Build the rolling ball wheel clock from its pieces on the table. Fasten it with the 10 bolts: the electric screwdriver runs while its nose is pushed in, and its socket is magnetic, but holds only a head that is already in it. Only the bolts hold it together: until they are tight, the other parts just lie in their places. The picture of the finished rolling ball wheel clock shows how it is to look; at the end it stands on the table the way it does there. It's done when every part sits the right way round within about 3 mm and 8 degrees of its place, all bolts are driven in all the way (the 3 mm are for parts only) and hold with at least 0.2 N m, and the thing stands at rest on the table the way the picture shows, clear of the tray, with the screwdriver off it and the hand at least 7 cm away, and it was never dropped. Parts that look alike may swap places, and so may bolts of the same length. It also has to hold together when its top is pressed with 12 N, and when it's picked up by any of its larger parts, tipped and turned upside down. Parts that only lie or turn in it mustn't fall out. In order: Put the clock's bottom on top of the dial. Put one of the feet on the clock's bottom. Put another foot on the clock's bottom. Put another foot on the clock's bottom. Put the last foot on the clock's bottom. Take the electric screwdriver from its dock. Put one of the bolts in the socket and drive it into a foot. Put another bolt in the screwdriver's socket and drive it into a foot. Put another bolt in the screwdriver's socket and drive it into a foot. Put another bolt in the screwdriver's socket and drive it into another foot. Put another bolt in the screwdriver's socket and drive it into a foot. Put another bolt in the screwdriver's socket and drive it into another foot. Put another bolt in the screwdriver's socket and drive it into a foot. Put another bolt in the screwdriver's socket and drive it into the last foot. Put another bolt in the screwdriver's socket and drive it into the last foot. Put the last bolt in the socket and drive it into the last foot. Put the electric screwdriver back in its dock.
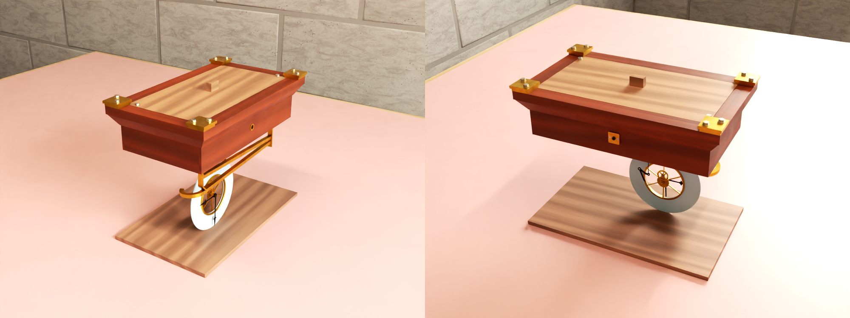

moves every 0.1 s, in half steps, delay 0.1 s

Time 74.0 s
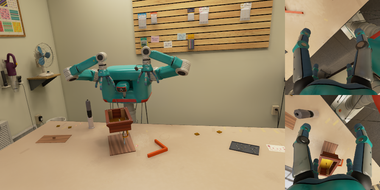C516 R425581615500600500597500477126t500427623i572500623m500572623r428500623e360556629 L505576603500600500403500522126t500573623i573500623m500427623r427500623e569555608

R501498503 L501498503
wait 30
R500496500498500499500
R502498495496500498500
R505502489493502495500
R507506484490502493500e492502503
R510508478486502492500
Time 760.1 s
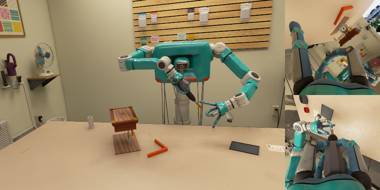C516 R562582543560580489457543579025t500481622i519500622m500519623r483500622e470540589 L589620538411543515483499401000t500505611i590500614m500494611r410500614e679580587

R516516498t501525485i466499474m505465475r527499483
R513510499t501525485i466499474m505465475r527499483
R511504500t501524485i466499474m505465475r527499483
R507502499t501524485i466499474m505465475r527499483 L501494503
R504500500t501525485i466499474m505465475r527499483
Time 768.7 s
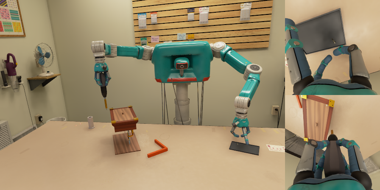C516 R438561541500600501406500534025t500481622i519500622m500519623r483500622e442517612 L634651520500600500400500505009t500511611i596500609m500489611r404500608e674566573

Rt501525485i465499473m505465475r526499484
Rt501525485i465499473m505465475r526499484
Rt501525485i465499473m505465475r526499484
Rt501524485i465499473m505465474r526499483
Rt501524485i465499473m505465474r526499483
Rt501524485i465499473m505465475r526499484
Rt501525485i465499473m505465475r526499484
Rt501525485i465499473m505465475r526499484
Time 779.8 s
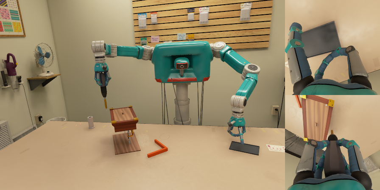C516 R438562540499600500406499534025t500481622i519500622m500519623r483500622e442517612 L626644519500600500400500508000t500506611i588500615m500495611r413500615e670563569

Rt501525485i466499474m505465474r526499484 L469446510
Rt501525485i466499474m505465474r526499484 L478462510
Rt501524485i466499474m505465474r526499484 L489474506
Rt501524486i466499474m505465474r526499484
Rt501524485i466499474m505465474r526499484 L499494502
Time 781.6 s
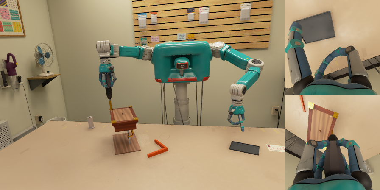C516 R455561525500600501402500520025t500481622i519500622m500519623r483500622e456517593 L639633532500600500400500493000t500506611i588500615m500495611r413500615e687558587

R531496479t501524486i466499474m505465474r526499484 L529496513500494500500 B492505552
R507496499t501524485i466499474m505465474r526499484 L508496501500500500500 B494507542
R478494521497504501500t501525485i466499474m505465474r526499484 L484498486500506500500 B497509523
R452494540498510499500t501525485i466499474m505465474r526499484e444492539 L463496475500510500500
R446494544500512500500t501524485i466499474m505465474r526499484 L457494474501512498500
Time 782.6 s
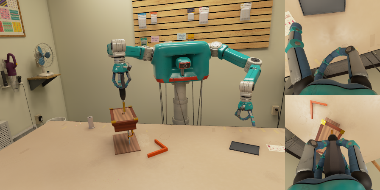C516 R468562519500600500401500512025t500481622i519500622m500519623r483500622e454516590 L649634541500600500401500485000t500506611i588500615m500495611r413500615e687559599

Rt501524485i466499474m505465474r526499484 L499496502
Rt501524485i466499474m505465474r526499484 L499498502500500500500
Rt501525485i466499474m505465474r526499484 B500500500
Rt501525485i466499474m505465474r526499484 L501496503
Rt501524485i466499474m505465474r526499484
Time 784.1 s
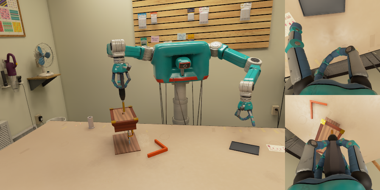C516 R467562519500600500401500512025t500481622i519500622m500519623r483500622e453516590 L649633541500600500401500485000t500506611i588500615m500495611r413500615e687559599

Rt501524486i466499474m505465474r526499484
Rt501524485i466499474m505465474r526499484
Rt501525485i466499474m505465474r526499484
R501494503t501525485i466499474m505465474r526499484
R504494502t501524485i466499474m505465474r526499484 L503498503
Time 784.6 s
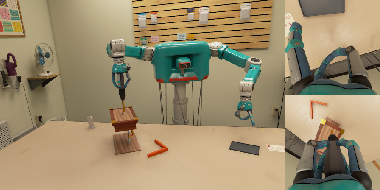C516 R467562520500600500401500512025t500481622i519500622m500519623r483500622e453516590 L649633541500600500401500486000t500506611i588500615m500495611r413500615e687559599

Rt501524485i466499474m505465474r526499484
Rt501524485i466499474m505465474r526499484
Rt501525485i466499474m505465474r526499484
Rt501525485i466499474m505465474r526499484
Rt501524485i466499474m505465474r526499484
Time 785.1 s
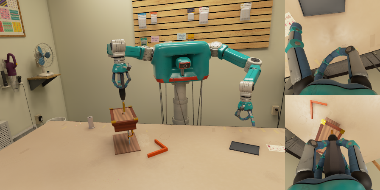C516 R467562520500600500401500512025t500481622i519500622m500519623r483500622e453516590 L649634541500600500401500486000t500506611i588500615m500495611r413500615e687559599

Rt501524486i466499474m505465474r526499484
Rt501524485i466499474m505465474r526499484
Rt501525485i466499474m505465474r526498484 L499496502
Rt501525485i466499474m505465474r526498484
Rt501524485i466499474m505465474r526498484
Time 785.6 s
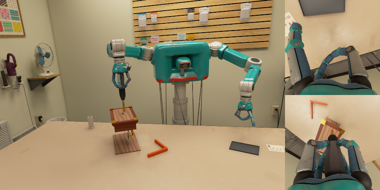C516 R467562520500600500401500512025t500481622i519500622m500519623r483500622e453516590 L649633541500600500401500486000t500506611i588500615m500495611r413500615e687559599

Rt501524485i466499474m505465474r526498484
R495494502t501524485i466499474m505465474r526498484
R486496502t501525485i466499474m505465474r526498484
R473498501t501525485i466499474m505465474r526498484
R458498497t501524485i466499474m505465474r526498484
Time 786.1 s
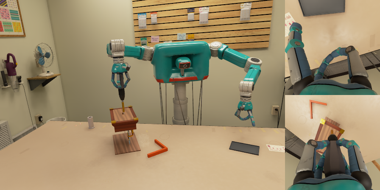C516 R465562519500600500401500512025t500481622i519500622m500519623r483500622e453516591 L649633541500600500401500486000t500506611i588500615m500495611r413500615e687559599

R443500495t501524485i466499474m505465473r526498484
R433504494t501524485i466499474m505465474r526498484
R434506495t501525485i466499474m505465474r526498484
R452508499t501525485i466499474m505465474r526498484
R471510500t501524485i466499474m505465474r526498484
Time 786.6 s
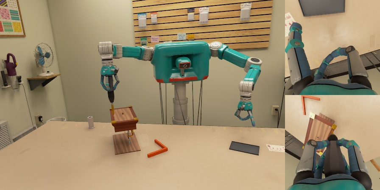C516 R449564517500600500401500513025t500481622i519500622m500519623r483500622e454518589 L649633541500600500401500486000t500506611i588500615m500495611r413500615e687559599

R487508501t501524486i466499474m505465474r526498484
R495504502t501524485i466499474m505465474r526498484
Rt501525485i466499474m505465474r526498484
R501494503t501525485i466499474m505465474r526498484
Rt501524485i466499474m505465474r526498484
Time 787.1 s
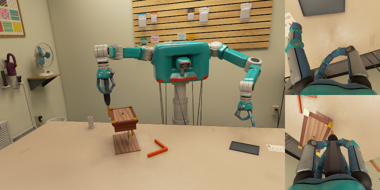C516 R446567517500600500401500512025t500481622i519500622m500519623r483500622e455519589 L649633541500600500401500486000t500506611i588500615m500495611r413500615e687559599

Rt501524485i466499474m505465473r526498484
Rt501524485i466499474m505465474r526498484
Rt501525485i466499474m505465474r526498484
Rt501525485i466499474m505465474r526498484
Rt501524485i466499474m505465474r526498484
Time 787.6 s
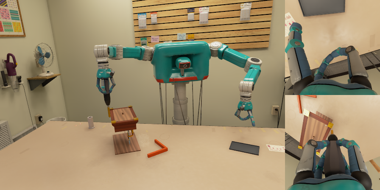C516 R446567517500600500401500512025t500481622i519500622m500519623r483500622e455519589 L649633541500600500401500486000t500506611i588500615m500495611r413500615e687559599

Rt501524485i466499474m505465473r526498484
Rt501524485i466499474m505465474r526498484
Rt501525485i466499474m505465474r526498484
Rt501525485i466499474m505465474r526498484
Rt501524485i466499474m505465474r526498484
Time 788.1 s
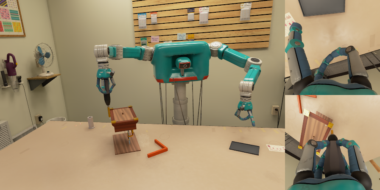C516 R446567517500600500401500512025t500481622i519500622m500519623r483500622e455519589 L649633541500600500401500486000t500506611i588500615m500495611r413500615e687559599

R506496501498500499500t501524485i466499474m505465473r526498484
R512498499t501524485i466499474m505465474r526498484
R514500498497500501500t501525485i466499474m505465474r526498484
R514502498496500500500t501525485i466499474m505465474r526498484
R508502501t501524485i466499474m505465474r526498484
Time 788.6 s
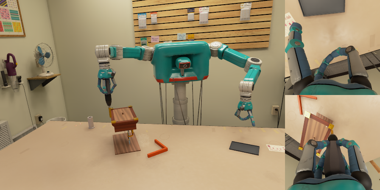C516 R448568516500600499401500512025t500481622i519500622m500519623r483500622e454520589 L649633541500600500401500486000t500506611i588500615m500495611r413500615e687559599

R504500502t501524485i466499474m505465473r526498484
R502498501t501524485i466499474m505465474r526498484
R502496501500500500500t501525485i466499474m505465474r526498484
R501494503t501525485i466499474m505465474r526498484
Rt501524485i466499474m505465474r526498484
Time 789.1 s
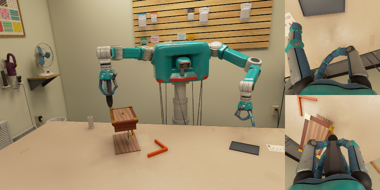C516 R449569515500600498401500513025t500481622i519500622m500519623r483500622e454521589 L649633541500600500401500486000t500506611i588500615m500495611r413500615e687559599

Rt501524485i466499474m505465473r526498484
Rt501524485i466499474m505465474r526498484
Rt501525485i466499474m505465474r526498484
Rt501525485i466499474m505465474r526498484
Rt501524485i466499474m505465474r526498484
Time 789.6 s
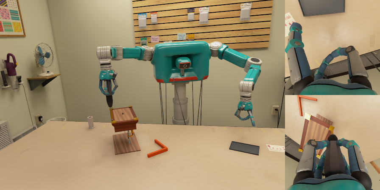C516 R449569515500600498401500513025t500481622i519500622m500519623r483500622e454520589 L649633541500600500401500486000t500506611i588500615m500495611r413500615e687559599

Rt501524485i466499474m505465473r526498484
R501496503t501524485i466499474m505465474r526498484
R501498503t501525485i466499474m505465474r526498484
R501498503t501525485i466499474m505465474r526498484
R501498503t501524485i466499474m505465474r526498484
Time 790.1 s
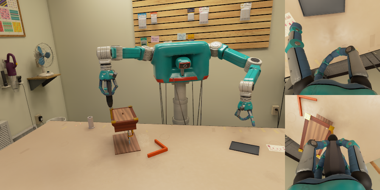C516 R449570515500600498401500513025t500481622i519500622m500519623r483500622e454521589 L649633541500600500401500486000t500506611i588500615m500495611r413500615e687559599

R501498503t501524485i466499474m505465473r526498484
R500500504t501524485i466499474m505465474r526498484
Rt501525485i466499474m505465474r526498484
R499498502t501525485i466499474m505465474r526498484
R501498503t501524485i466499474m505465474r526498484
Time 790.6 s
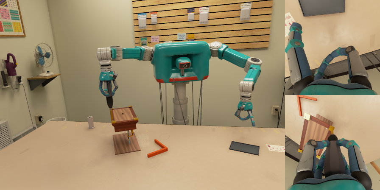C516 R449571516500600498401500513025t500481622i519500622m500519623r483500622e454521589 L649633541500600500401500486000t500506611i588500615m500495611r413500615e687559599

R501498503t501524485i466499474m505465473r526498484
R499498502t501524485i466499474m505465474r526498484
R501498503t501525485i466499474m505465474r526498484
Rt501524485i466499474m505465474r526498484
Rt501524485i466499474m505465473r526498484
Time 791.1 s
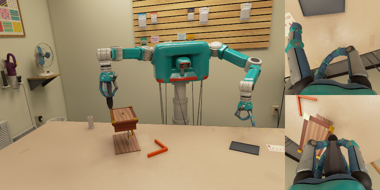C516 R449572515500600498401500513025t500481622i519500622m500519623r483500622e454522589 L649633541500600500401500486000t500506611i588500615m500495611r413500615e687559599

R498496504t501524485i466499474m505465474r526498484
Rt501524485i466499474m505465474r526498484
Rt501524485i466499474m505465474r526498484
Rt501524485i466499474m505465474r526498484
Rt501524485i466499474m505465474r526498484
Rt501524485i466499474m505465473r526498484
Rt501524485i466499475m505465474r526498484
Rt501524485i466499475m505465474r526498484
Rt501524485i466499474m505465474r526498484
Rt501524485i466499474m505465474r526498484
Rt501524485i466499474m505465474r526498484
Rt501524485i466499475m505465474r526498484
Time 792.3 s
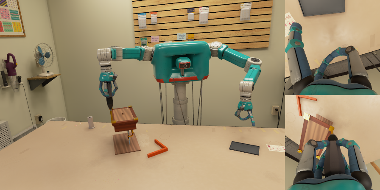C516 R449572516500600498401500513025t500481622i519500622m500519623r483500622e454522589 L649633541500600500401500486000t500506611i588500615m500495611r413500615e687559599

R501498503t501524485i466499475m505465474r526498484
R501502503t501524485i466499474m505465474r526498484
Rt501524485i466499475m505465474r526498484
R499504502t501524485i467498475m505465474r526498484
Rt501524485i467498476m505465474r526498484
Rt501524486i467498476m505465474r526498485
Rt501524486i467498476m505465474r526498485
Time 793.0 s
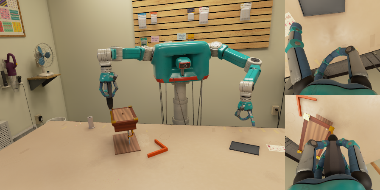C516 R449572516500600498401500513025t500481622i519500622m500519623r483500622e454522589 L649634541500600499401500486000t500506611i588500615m500495611r413500615e687559599

Rt501524485i467498475m505465474r526498484
Rt501524485i466498475m505465474r526498484
R499502502t501524485i467498475m505465474r526498484
R499504502t501524485i467498476m505465474r526498484
Rt501524485i467498476m505465474r526498484
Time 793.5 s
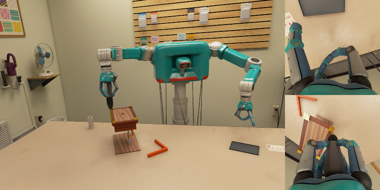C516 R449572516500600498401500513025t500481622i519500622m500519623r483500622e454522589 L649634541500600500401500486000t500506611i588500615m500495611r413500615e687559599

Rt501524485i467498476m505465474r526498484
R499504502t501524485i467498475m505465474r526498484
Rt501524485i467498475m505465474r526498484
Rt501524485i467498476m505465474r526498484
Rt501524485i467498476m505465474r526498484
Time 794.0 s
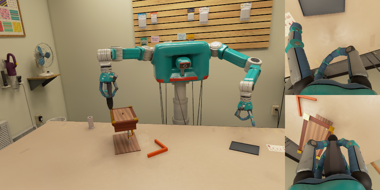C516 R449572516500600498401500513025t500481622i519500622m500519623r483500622e454522589 L649634541500600499401500486000t500506611i588500615m500495611r413500615e687559599

R499504502t501524485i467498476m505465474r526498484
Rt501524485i467498476m505465474r526498484
Rt501524485i467498476m505465474r526498484
R501504503t501524485i467498476m505465474r526498484
Rt501524485i467498476m505465474r526498484
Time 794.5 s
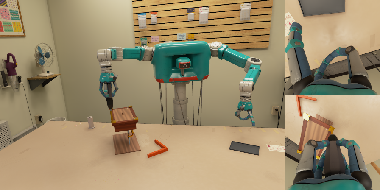C516 R449573516500600498401500513025t500481622i519500622m500519623r483500622e454522589 L649634541500600499401500486000t500506611i588500615m500495611r413500615e687559599

R499504502t501524485i467498476m505465474r526498484
Rt501524485i467498476m505465474r526498484
Rt501524485i467498476m505465474r526498484
R499504502t501524485i467498476m505465474r526498484
Rt501524485i467498476m505465474r526498484
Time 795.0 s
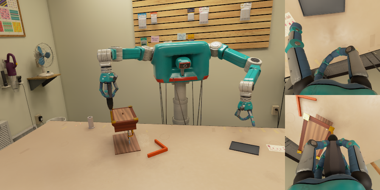C516 R449573516500600498401500513025t500481622i519500622m500519623r483500622e454522589 L649634541500600499401500486000t500506611i588500615m500495611r413500615e687559599

R499506502t501524485i467498476m505465474r526498484
Rt501524485i467498476m505465474r526498484
R499504502t501524485i467498476m505465474r526498484
Rt501524485i467498476m505465474r526498484
R499504502t501524485i467498476m505465474r526498484
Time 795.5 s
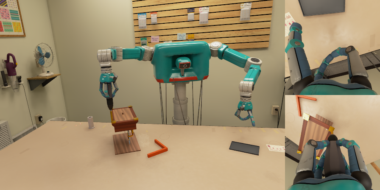C516 R449573516500600497401500513025t500481622i519500622m500519623r483500622e454522589 L649634541500600499401500486000t500506611i588500615m500495611r413500615e687559599

Rt501524485i467498476m505465474r526498484
Rt501524485i467498476m505465474r526498484
Rt501524485i467498476m505465474r526498484
R499506502t501524485i467498476m505465474r526498484
Rt501524485i467498476m505465474r526498484
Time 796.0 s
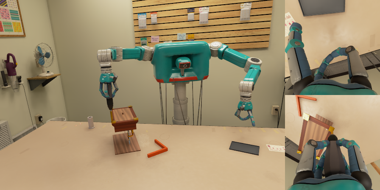C516 R449573515500600497401500513025t500481622i519500622m500519623r483500622e454522589 L649634541500600499401500486000t500506611i588500615m500495611r413500615e687559599

Rt501524485i467498476m505465474r526498484
Rt501524485i467498476m505465474r526498484
Rt501524485i467498476m505465474r526498484
Rt501524485i467498476m505465474r526498484
Rt501524485i467498476m505465474r526498484
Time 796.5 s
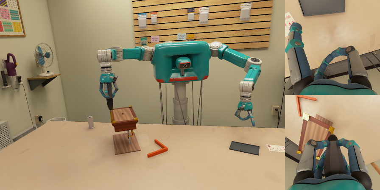C516 R449573515500600497401500513025t500481622i519500622m500519623r483500622e454523589 L649634541500600499401500486000t500506611i588500615m500495611r413500615e687559599

Rt501524485i467498476m505465474r526498484
Rt501524485i467498476m505465474r526498484
Rt501524485i467498476m505465474r526498484
R499506502t501524485i467498476m505465474r526498484
Rt501524485i467498476m505465474r526498484
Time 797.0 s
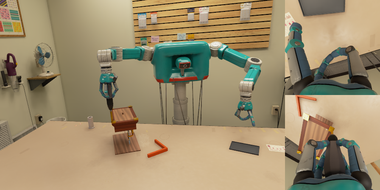C516 R449573515500600497401500513025t500481622i519500622m500519623r483500622e454523589 L649634541500600499401500486000t500506611i588500615m500495611r413500615e687559599

Rt501524485i467498476m505465474r526498484
Rt501524485i467498476m505465474r526498484
Rt501524485i467498476m505465474r526498484
Rt501524485i467498476m505465474r526498484
Rt501524485i467498476m505465474r526498484
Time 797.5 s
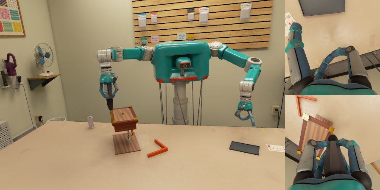C516 R449574515500600497401500513025t500481622i519500622m500519623r483500622e454523589 L649634541500600499401500486000t500506611i588500615m500495611r413500615e687559599

Rt501524485i467498476m505465474r526498484
Rt501524485i467498476m505465474r526498484
R499506502t501524485i467498476m505465474r526498484
Rt501524485i467498476m505465474r526498484
Rt501524485i467498476m505465474r526498484
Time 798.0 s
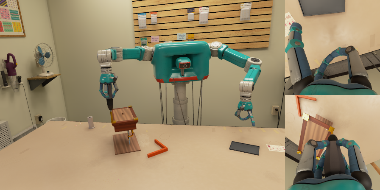C516 R449574515500600497401500512025t500481622i519500622m500519623r483500622e454523589 L649634541500600499401500486000t500506611i588500615m500495611r413500615e687559599

Rt501524486i469498479m505464474r526498484
Rt501524485i468498478m505465474r526498484
Rt501524485i467498476m505465474r526498484
Rt501524485i466498475m505465474r526498484
Rt501524485i467498476m505465474r526498484
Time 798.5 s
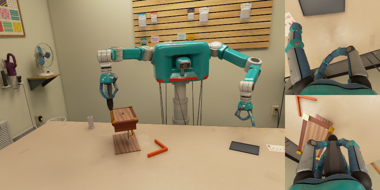C516 R449574515500600497401500513025t500480622i519500622m500519623r483500622e454523589 L649634541500600499401500486000t500506611i588500615m500495611r413500615e687559599

Rt501524485i467498477m505465474r526498484
Rt501524485i467498477m505465474r526498484
Rt501524485i467498476m505465474r526498484
Rt501524485i467498476m505465474r526498484
Rt501524485i467498476m505465474r526498484
